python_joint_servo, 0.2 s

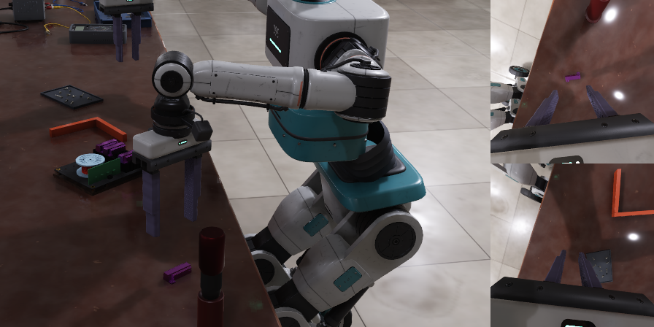R joints 112 62 -97 98 -78 101 -69, 451 -346 127, 1 -1 -100, 96 28 0, 32. L joints 130 72 -124 86 -79 94 -46, 441 490 99, 1 -1 -100, 84 54 0, 72. Torso joints 202. Base. Camera 589 1675 758, -20 -88 -42, -98 21 4
right.servo_j([1.949, 1.081, -1.690, 1.716, -1.365, 1.758, -1.206])
right.gripper.move(0.032)
left.servo_j([2.262, 1.259, -2.166, 1.506, -1.372, 1.647, -0.804])
left.gripper.move(0.072)
torso.move(0.202)
base.move(0.000, 0.000, 0.000)

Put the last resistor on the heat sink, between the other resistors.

left.servo_j([2.224, 1.302, -2.175, 1.478, -1.410, 1.615, -0.880])
